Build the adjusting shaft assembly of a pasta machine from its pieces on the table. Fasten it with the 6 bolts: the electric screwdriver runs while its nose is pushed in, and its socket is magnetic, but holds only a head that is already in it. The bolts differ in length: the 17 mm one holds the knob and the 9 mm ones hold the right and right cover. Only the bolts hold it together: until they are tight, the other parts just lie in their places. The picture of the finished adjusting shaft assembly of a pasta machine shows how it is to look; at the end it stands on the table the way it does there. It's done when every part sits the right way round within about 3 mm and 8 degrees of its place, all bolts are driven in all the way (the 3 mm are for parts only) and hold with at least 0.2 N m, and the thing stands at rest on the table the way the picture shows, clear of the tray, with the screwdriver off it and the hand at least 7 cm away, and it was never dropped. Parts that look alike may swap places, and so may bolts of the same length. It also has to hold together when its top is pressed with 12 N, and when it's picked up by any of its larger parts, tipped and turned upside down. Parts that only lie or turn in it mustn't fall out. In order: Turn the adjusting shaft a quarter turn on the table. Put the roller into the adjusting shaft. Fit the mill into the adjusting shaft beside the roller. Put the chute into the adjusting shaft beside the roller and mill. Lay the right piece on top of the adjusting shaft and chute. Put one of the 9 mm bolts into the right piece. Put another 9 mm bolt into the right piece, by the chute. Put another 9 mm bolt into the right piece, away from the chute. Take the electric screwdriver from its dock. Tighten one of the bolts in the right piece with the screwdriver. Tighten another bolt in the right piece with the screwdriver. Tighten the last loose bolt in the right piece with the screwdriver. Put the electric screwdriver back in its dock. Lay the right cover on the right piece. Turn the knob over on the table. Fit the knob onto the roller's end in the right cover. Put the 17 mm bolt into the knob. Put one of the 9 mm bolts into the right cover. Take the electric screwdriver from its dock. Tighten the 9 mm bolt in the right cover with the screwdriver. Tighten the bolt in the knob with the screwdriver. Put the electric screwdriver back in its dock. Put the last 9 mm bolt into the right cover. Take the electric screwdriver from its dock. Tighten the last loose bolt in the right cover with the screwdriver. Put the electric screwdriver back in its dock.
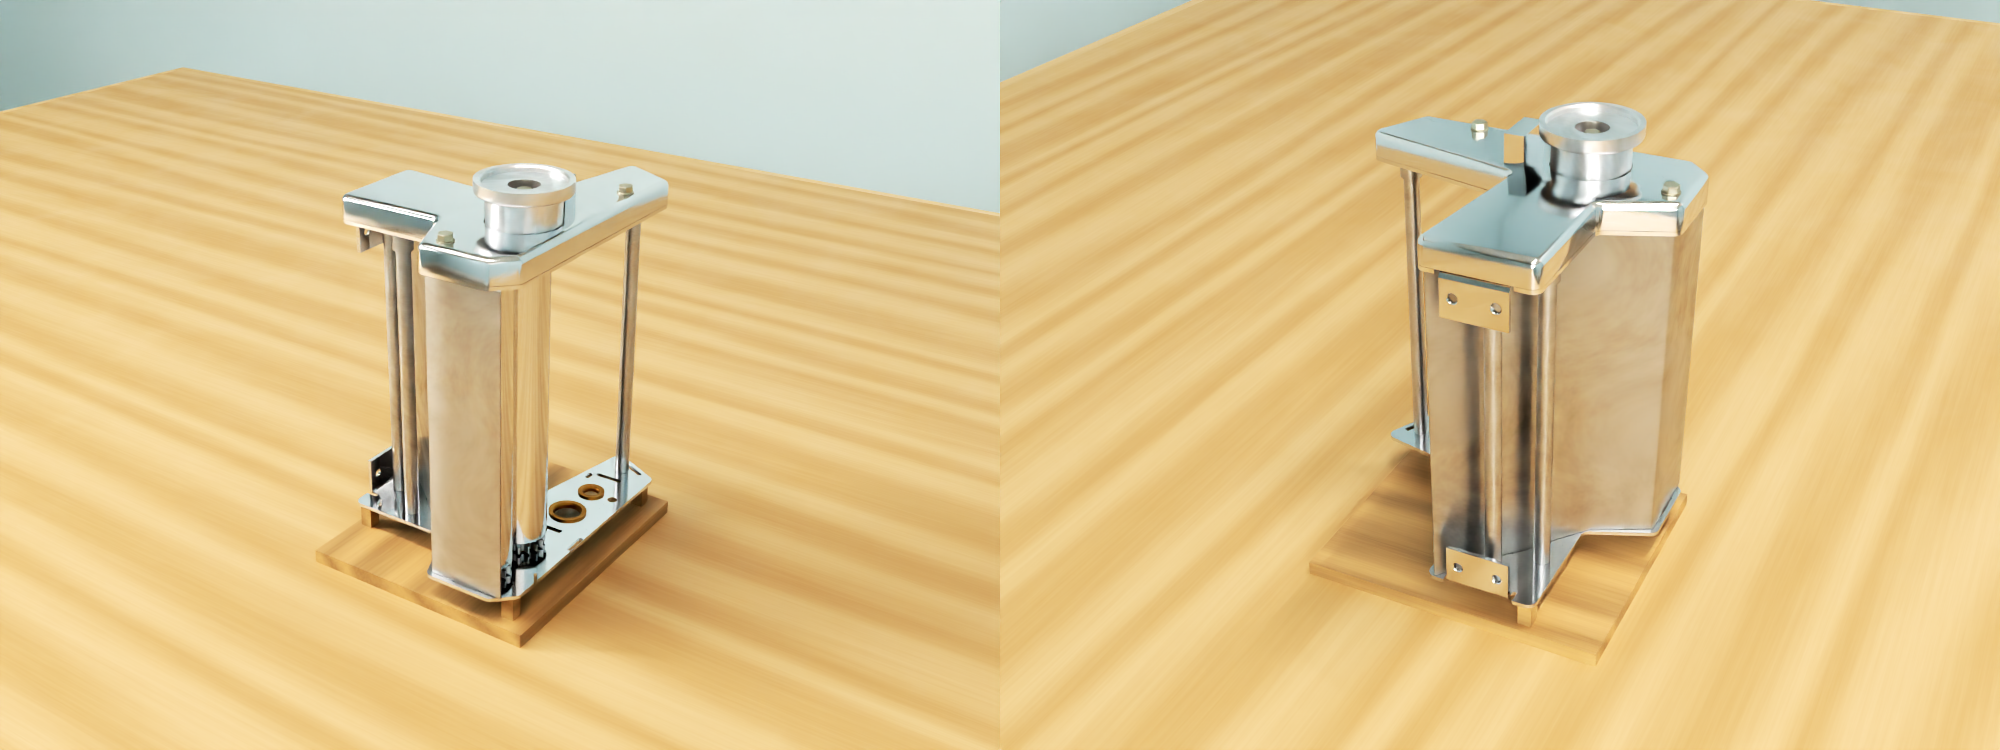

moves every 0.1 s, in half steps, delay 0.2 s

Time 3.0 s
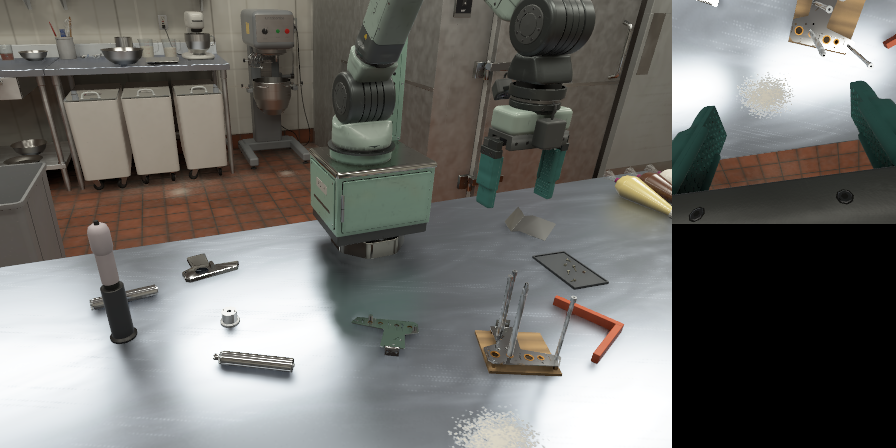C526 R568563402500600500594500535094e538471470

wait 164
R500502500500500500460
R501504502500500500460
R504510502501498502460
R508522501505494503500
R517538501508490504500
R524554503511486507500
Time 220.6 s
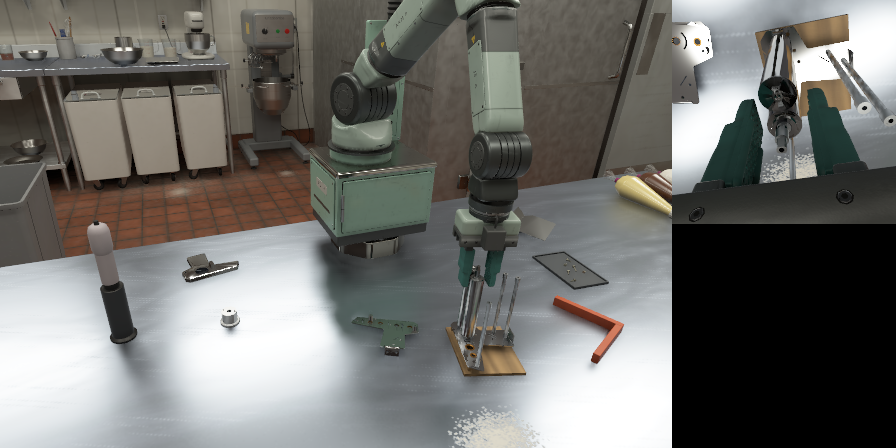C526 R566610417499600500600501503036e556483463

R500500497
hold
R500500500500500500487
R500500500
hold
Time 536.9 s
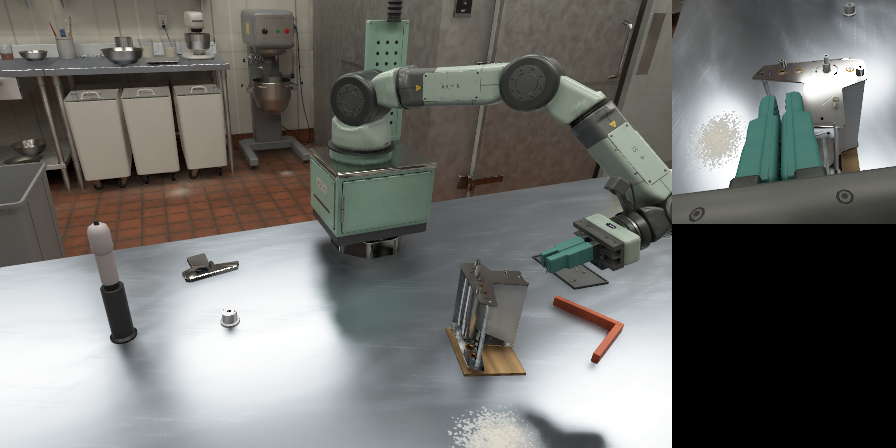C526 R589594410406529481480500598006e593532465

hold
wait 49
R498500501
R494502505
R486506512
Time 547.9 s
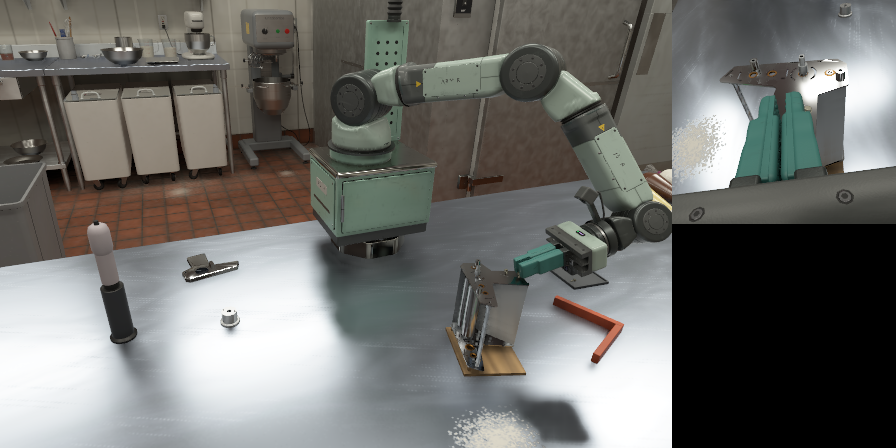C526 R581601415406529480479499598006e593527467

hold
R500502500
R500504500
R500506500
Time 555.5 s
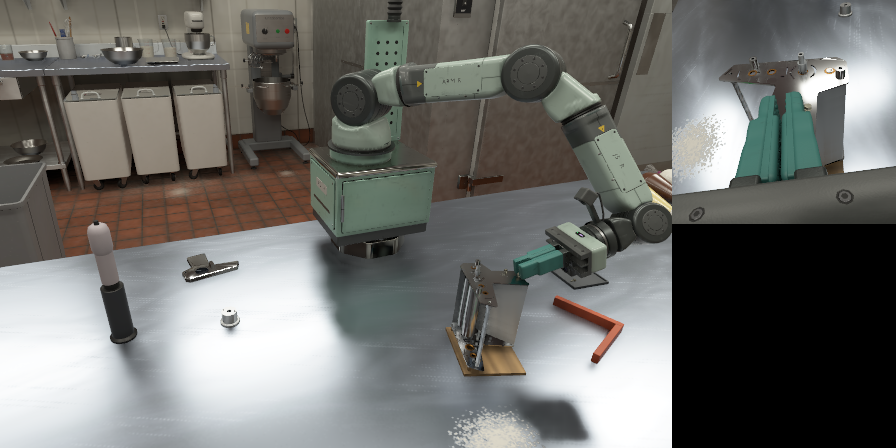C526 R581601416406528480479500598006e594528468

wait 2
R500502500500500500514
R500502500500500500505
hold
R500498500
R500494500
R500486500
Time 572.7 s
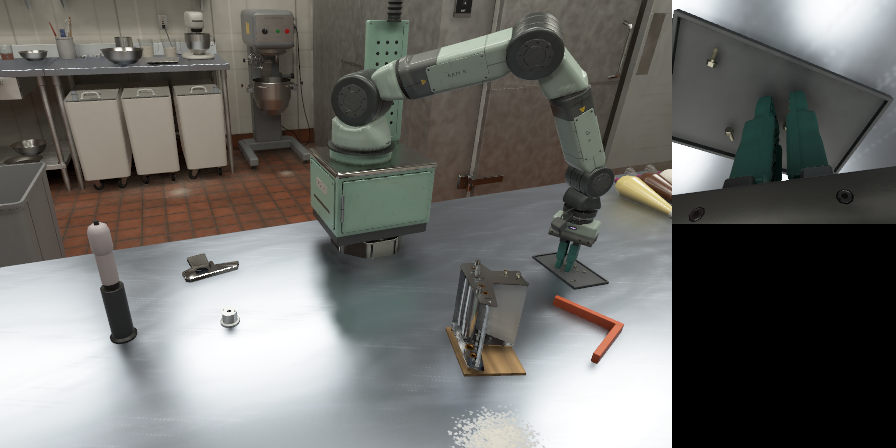C526 R643643485500600501425499566011e597516480

hold
hold
hold
hold
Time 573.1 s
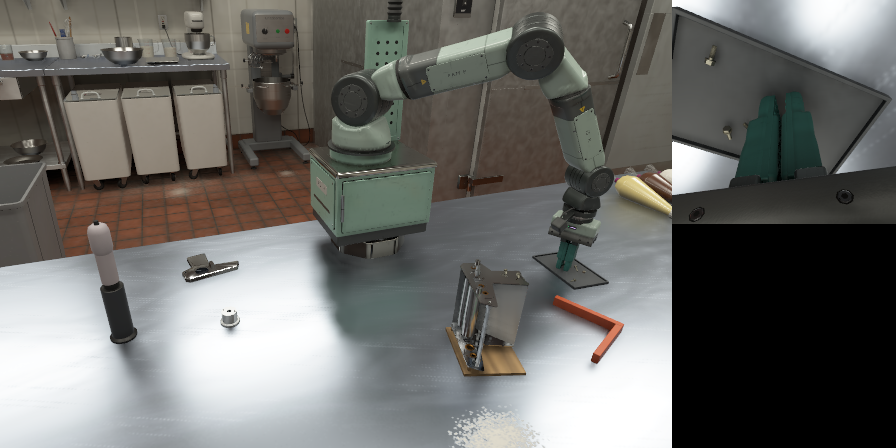C526 R643643485500600501425499566006e597516480

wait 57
R499496498
R495486494498502501500
R492474488497502503500
R482464473494502508500
R471456456490504513500
R460456440487506519500
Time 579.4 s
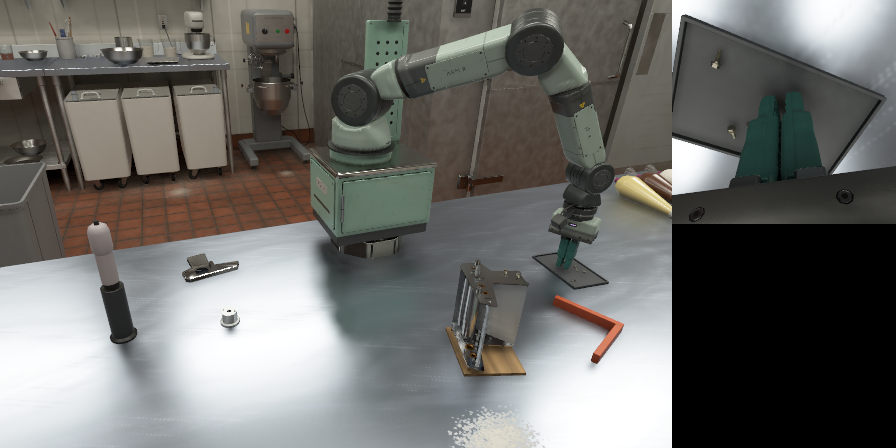C526 R642640484499600500425499566006e596514480

R452456428484508521500
R447456425481508524500
R445458426482508526500
R447454425482508526500
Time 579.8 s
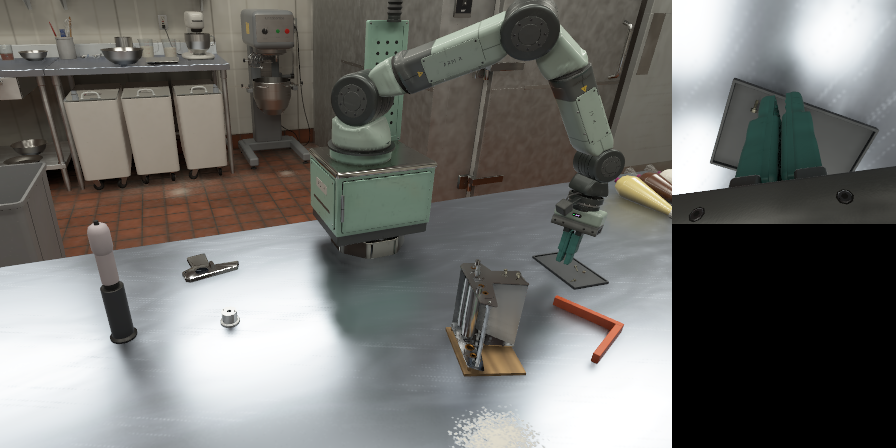C526 R634630471486599491428497570006e592507479

R446452420482508526500
R447452422481508524500
R446454420481510524500
R448456423482510526500
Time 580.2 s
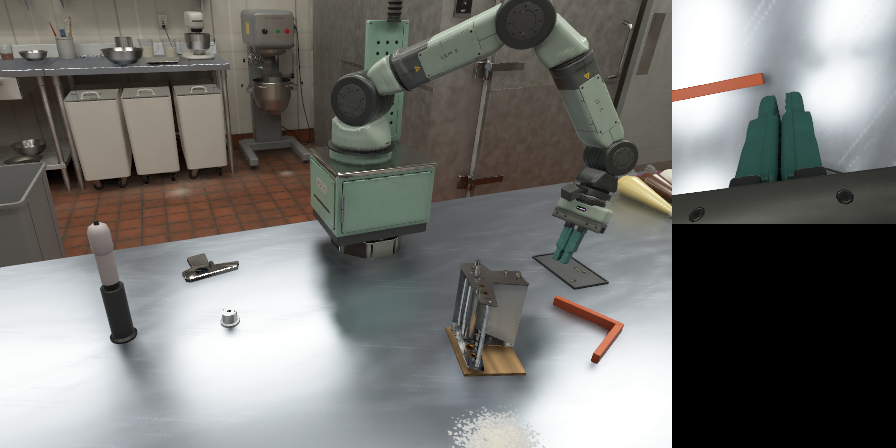C526 R622620455468592479434494574006e589503479

R447454422482510526500
R445452423481508524500
R444448424481508524500
R445448426484510524500
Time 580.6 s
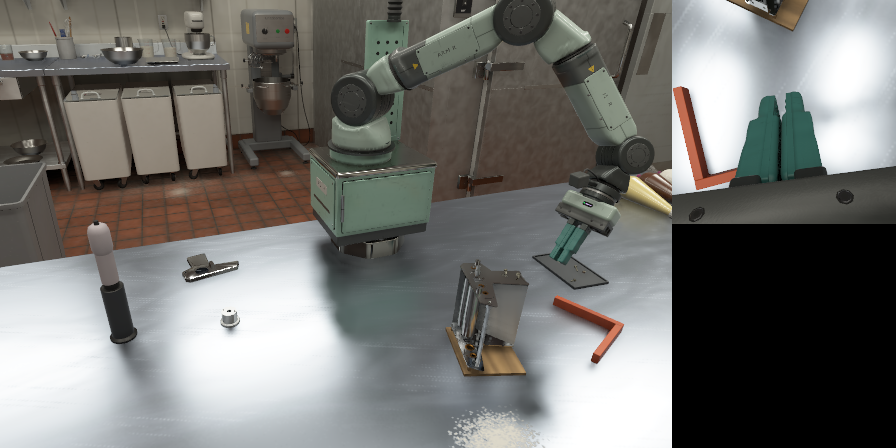C526 R610610438450581471441492580006e588503477

R447448425484510524500
R442450426482510526500
R442458429482508526500
R438468427481510527500
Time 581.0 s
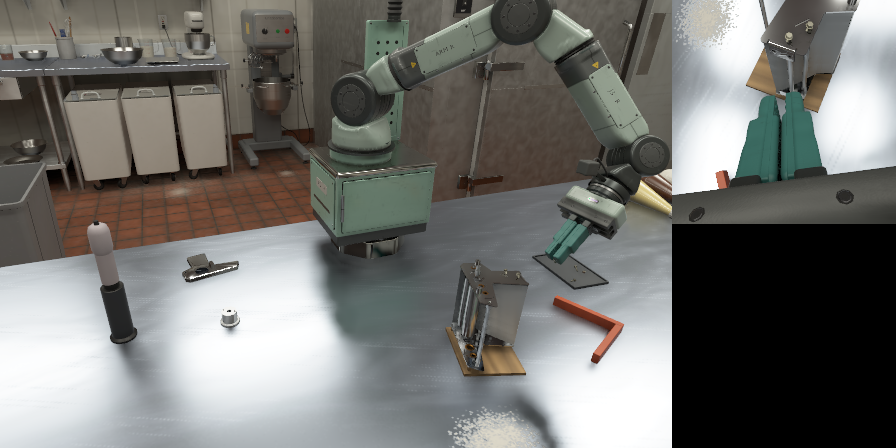C526 R598599421434567465448493585006e587503475

R436480428481510527500
R436490428482510526500
R439498431484510524500
R448504445486508520500
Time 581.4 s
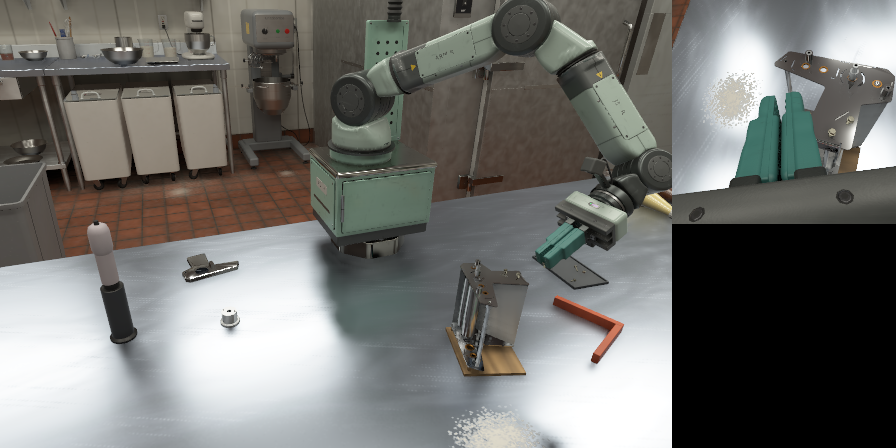C526 R585591405421548463455495589006e588509470

R458504460489504518500
R474500475493502511500
R488500489497502505500
R496500495
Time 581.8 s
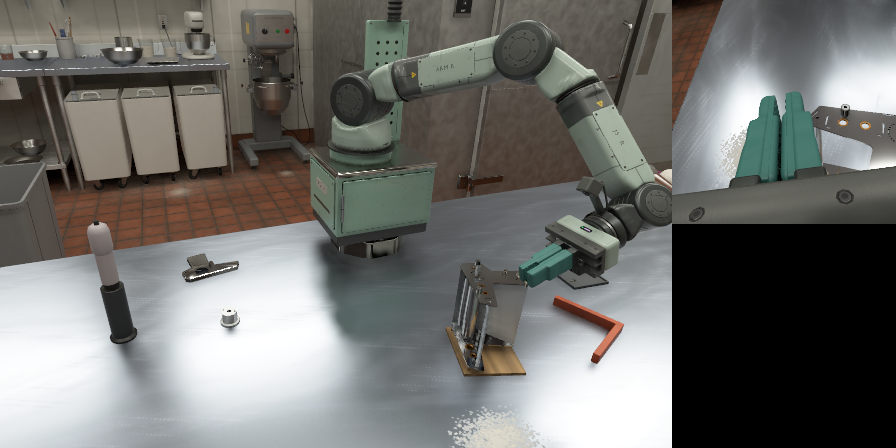C526 R574591393412531464461498592006e588519464

hold
hold
hold
hold
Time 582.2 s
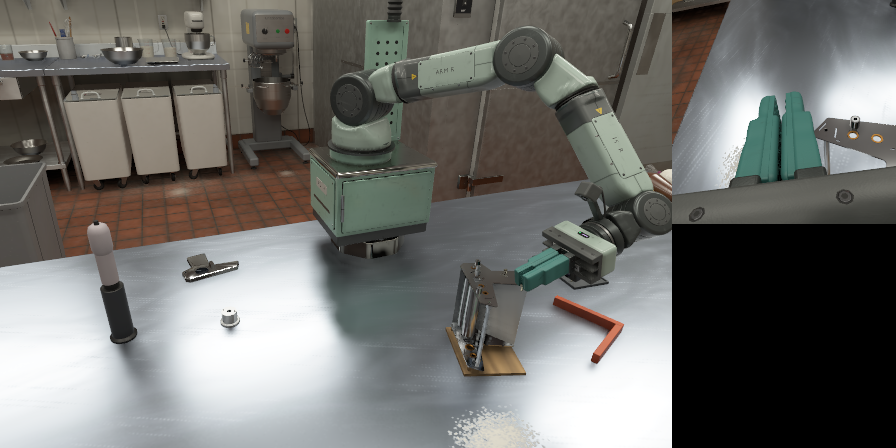C526 R572591392411529464462499593006e588521463

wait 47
R498500501
R494502502
R491506505
R483510511
R476516515
R473520518
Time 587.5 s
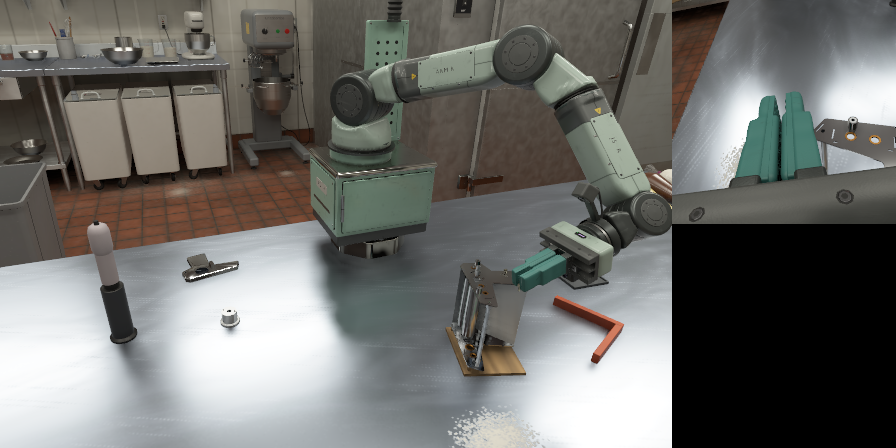C526 R571592392411529464462499593006e588520463

R473522518
R478522514
R482520510
R490516506
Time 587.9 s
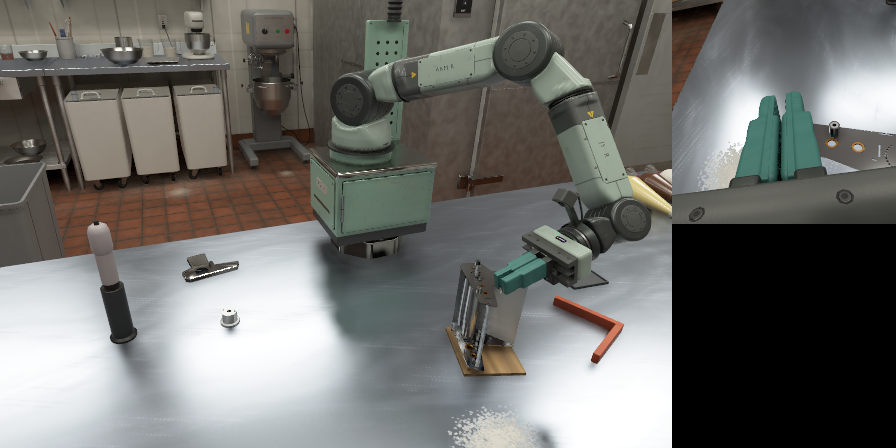C526 R565596396411528464462499593006e588519464

R495510504
hold
hold
hold
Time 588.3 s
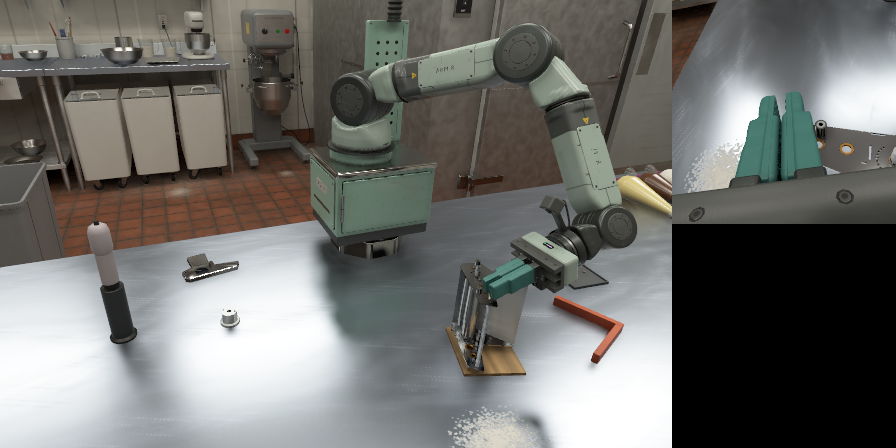C526 R563600397411528464462499593006e588520464

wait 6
R500502500
R500504500
R500504500
R500504500
hold
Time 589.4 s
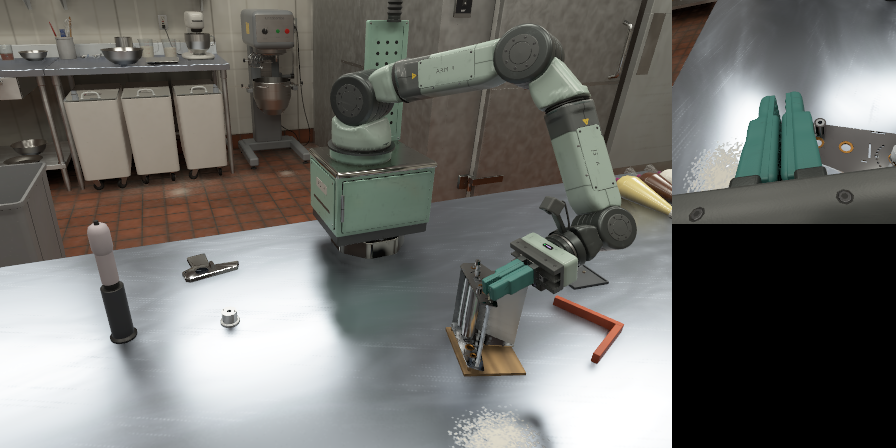C526 R563600397411529464462499593006e588520464

R500504500
R500504500
R500500500
hold
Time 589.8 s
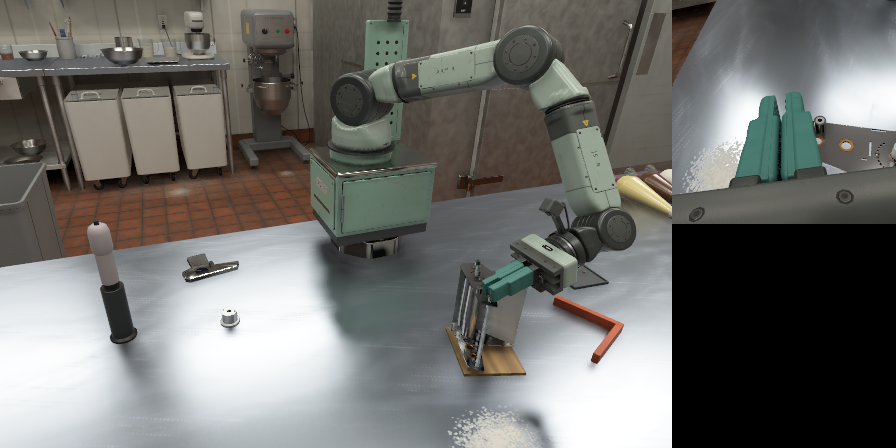C526 R563600397411528464462499593006e588521463

hold
hold
hold
hold
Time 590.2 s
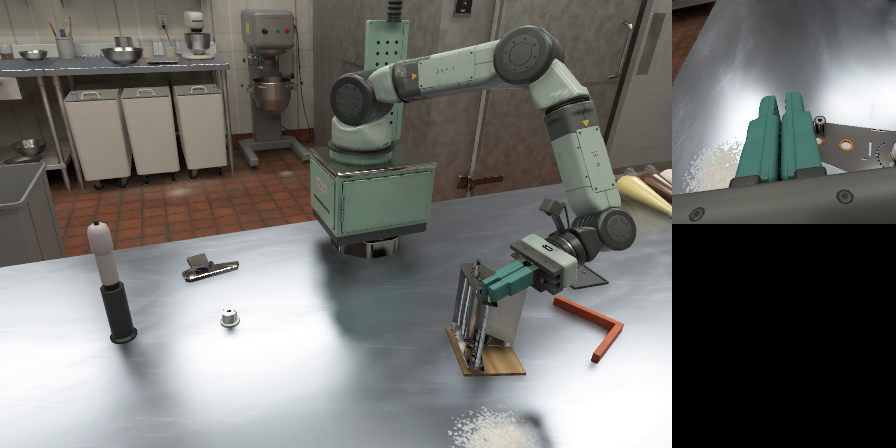C526 R563600397411529464462499593006e588521463

hold
hold
hold
hold
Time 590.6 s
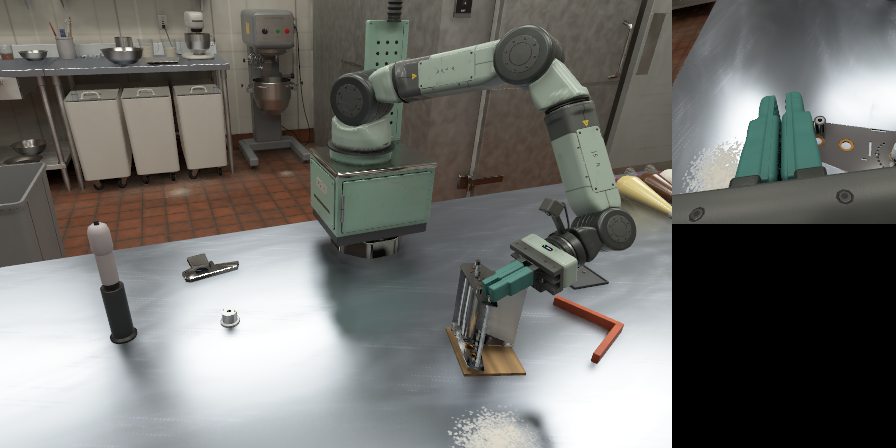C526 R563600397411529464462499593006e588521463

R502500499
R503502497
R502502496
hold
hold
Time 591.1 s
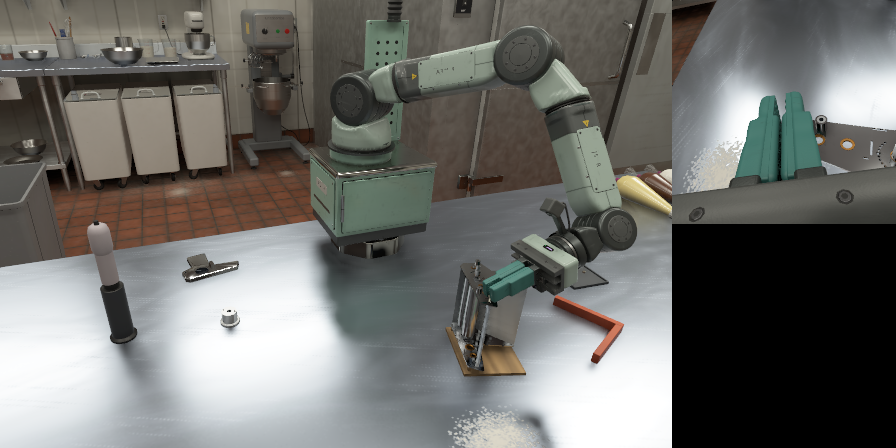C526 R563600397411528464462499593006e588521463

R499504498
R499502498
hold
R499500498
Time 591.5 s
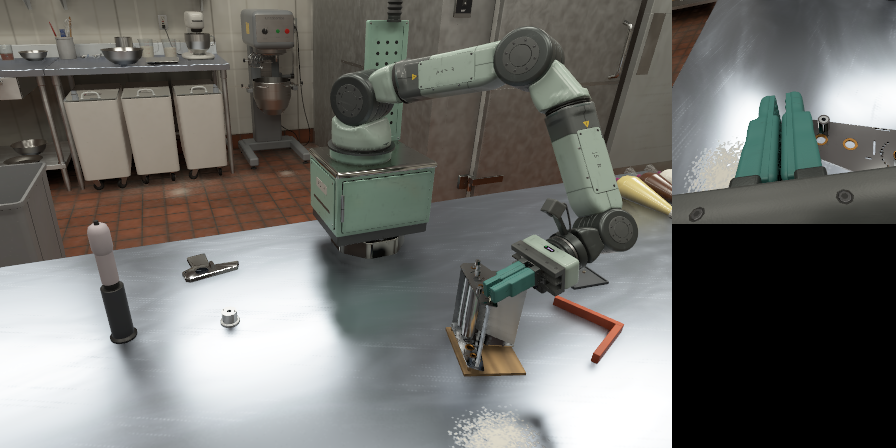C526 R563601397411528464462499593006e588521463

hold
R499502498
hold
R499502498
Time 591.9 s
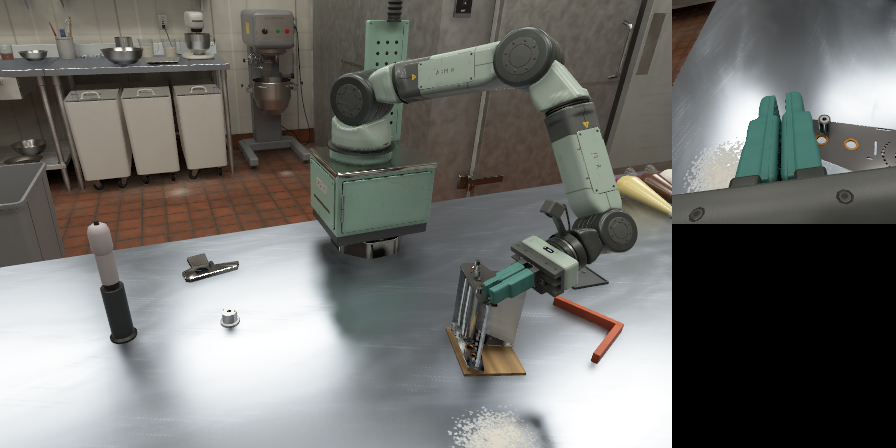C526 R563601397411529464462499593006e588521463

R500502500
hold
R500502500
R500502500
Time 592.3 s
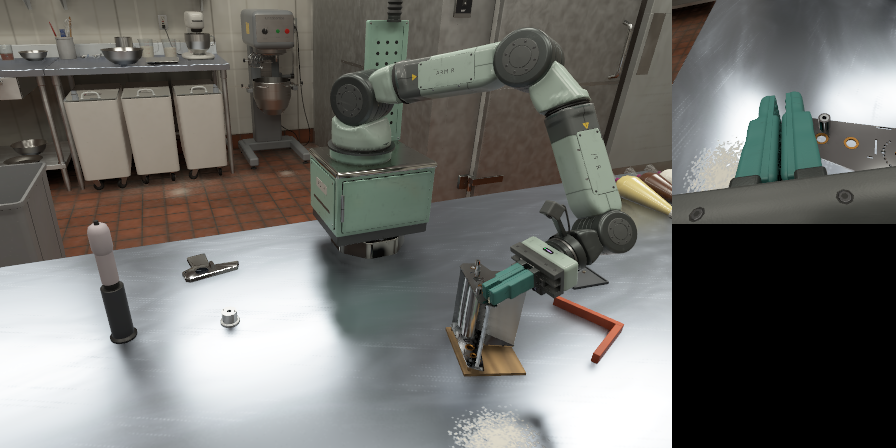C526 R563601396411529464462499593006e588522463

hold
hold
hold
hold
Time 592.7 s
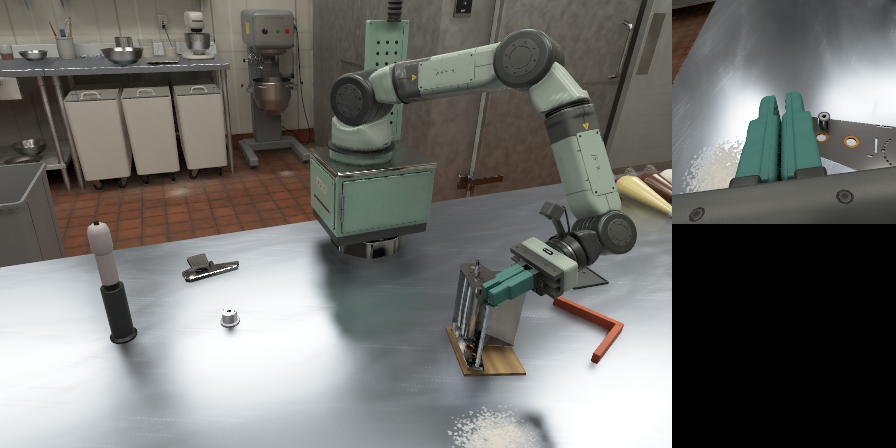C526 R563602396411529464462499593006e588522463

hold
hold
hold
hold
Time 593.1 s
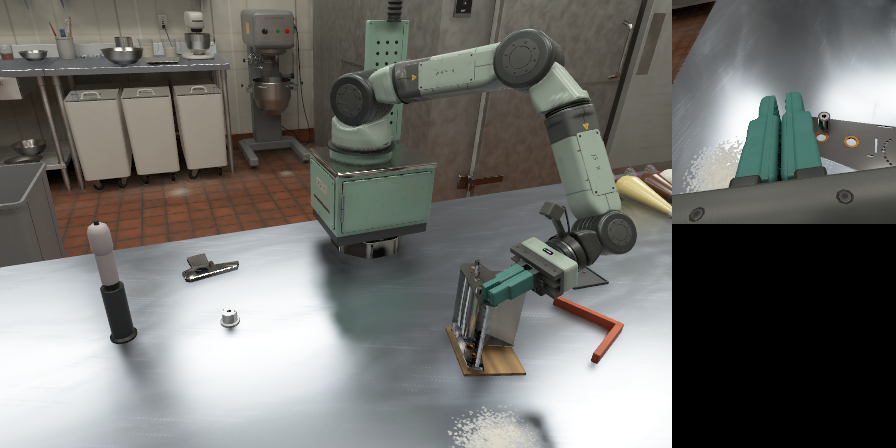C526 R563602396411529464462499593006e588522463

hold
R501502502
hold
R500504500
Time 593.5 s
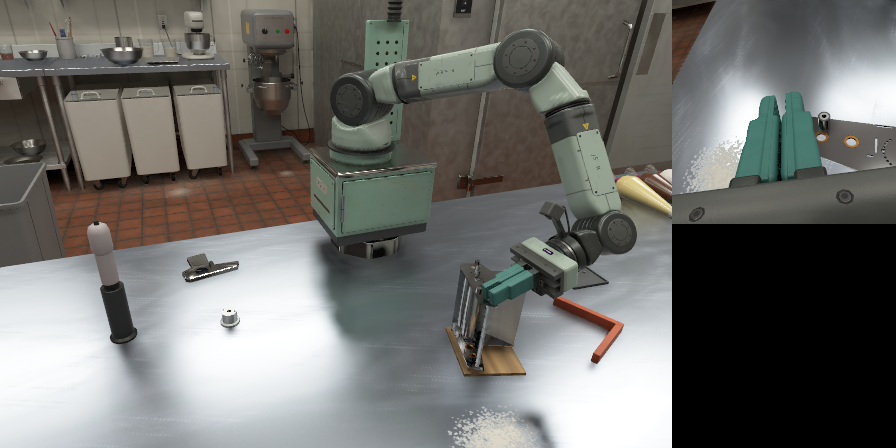C526 R563602396411529464462499593006e588522463

hold
R500502500
hold
hold
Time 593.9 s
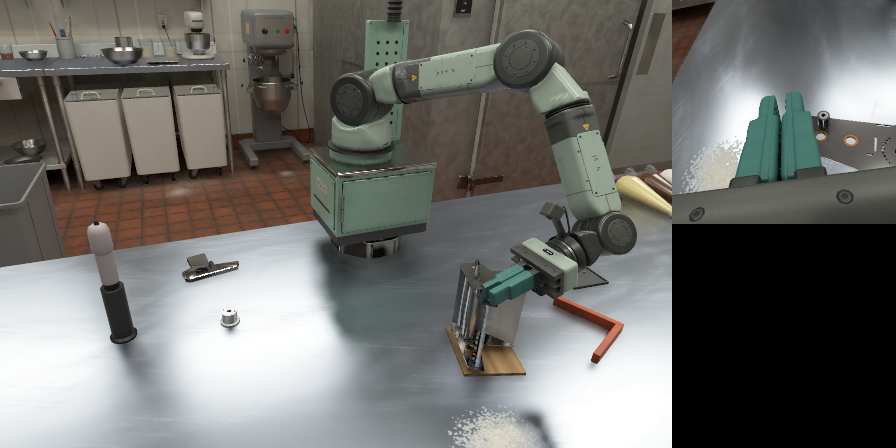C526 R563602397411528464462499593006e589522463

hold
hold
hold
hold
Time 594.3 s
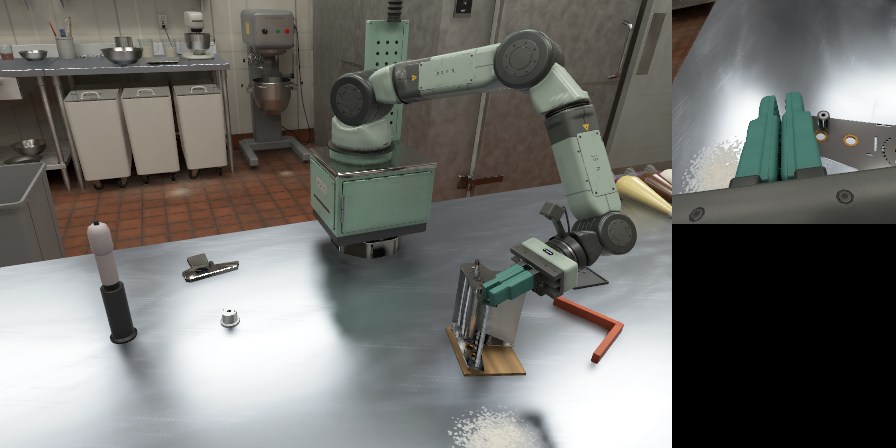C526 R563602397411528464462499593006e589522463

hold
hold
hold
hold
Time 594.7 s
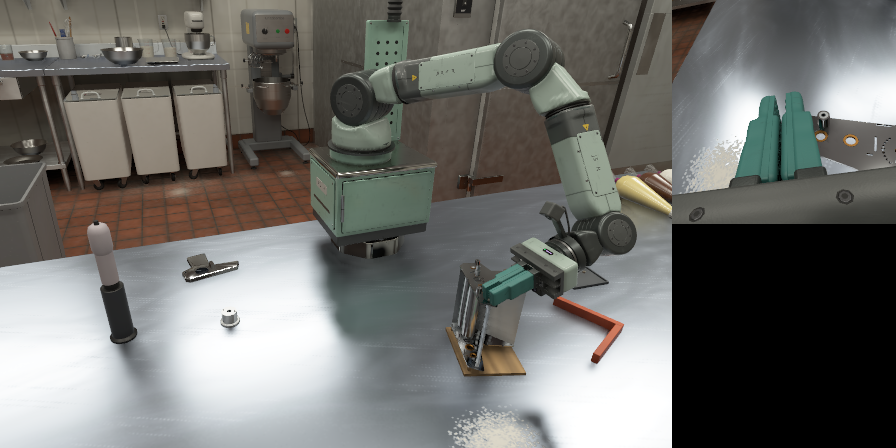C526 R563602397411528464462499593006e589522463

hold
hold
hold
hold
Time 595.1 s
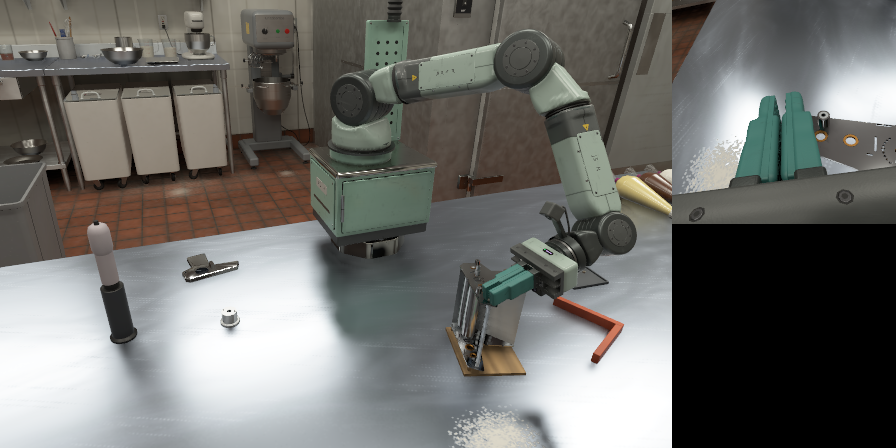C526 R563602397411528464462499593006e589522463

hold
hold
hold
hold
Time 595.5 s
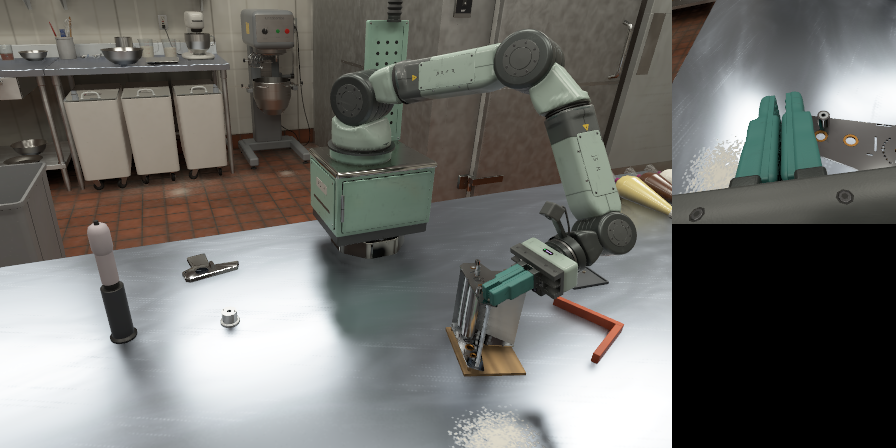C526 R563602397411528464462499593006e589522463

hold
hold
hold
hold
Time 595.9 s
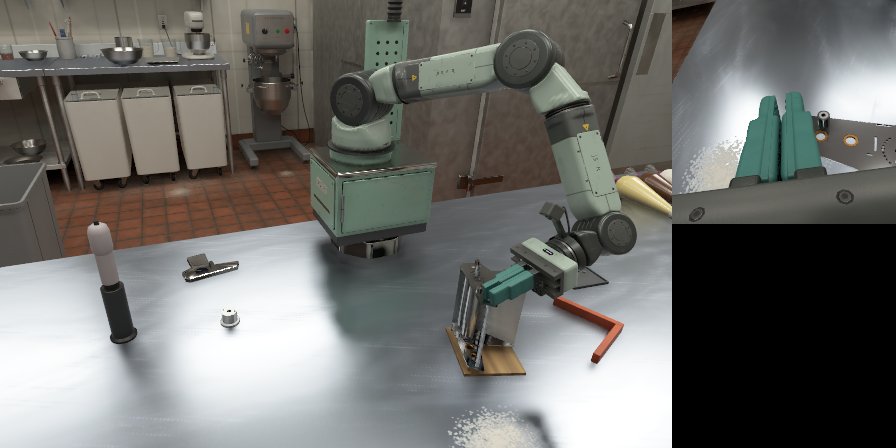C526 R563602397411528464462499593006e589522463

hold
hold
hold
hold
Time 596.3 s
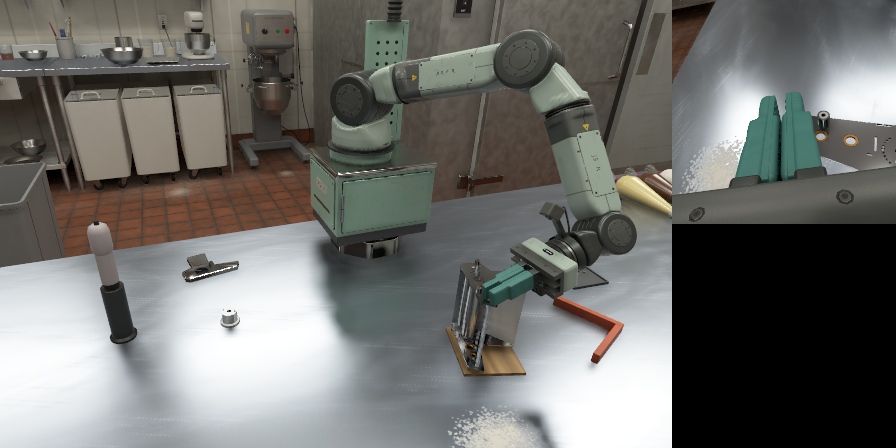C526 R563602397411528464462499593006e589522463

hold
hold
hold
hold
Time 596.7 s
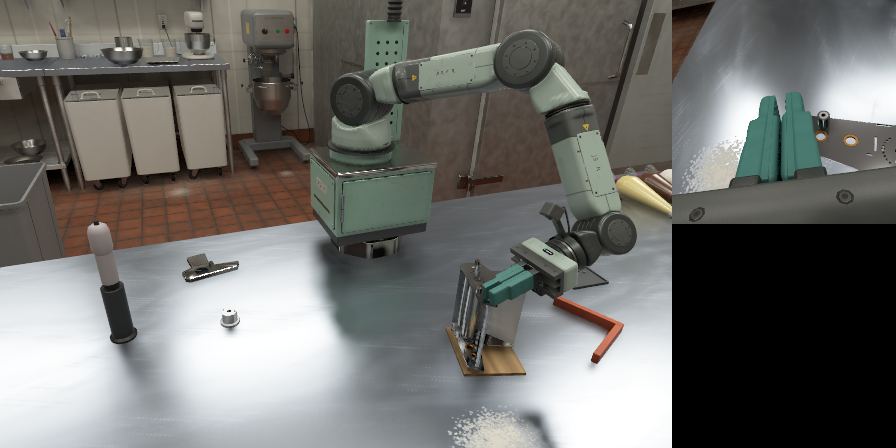C526 R563602397411528464462499593006e589522463

hold
hold
hold
hold
